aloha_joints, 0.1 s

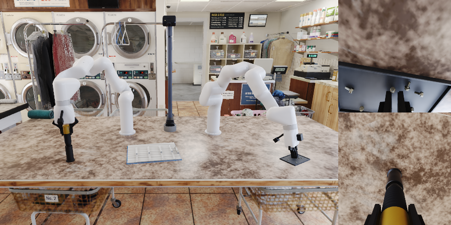R joints 88 -29 -108 109 -31 65 -19, 511 -581 186, 0 0 -100, 19 -98 0, 36. L joints -24 32 -18 115 25 19 163, 494 725 32, 20 19 -96, -68 73 0, 8. Camera 1715 -6 627, -96 0 -27, 0 100 0
[-0.410, 0.564, -0.313, 2.014, 0.435, 0.336, 2.839, 0.09, 1.540, -0.501, -1.878, 1.904, -0.534, 1.133, -0.326, 0.40]

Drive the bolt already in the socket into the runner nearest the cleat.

[-0.399, 0.569, -0.319, 2.013, 0.447, 0.336, 2.831, 0.10, 1.540, -0.502, -1.879, 1.903, -0.533, 1.135, -0.326, 0.01]
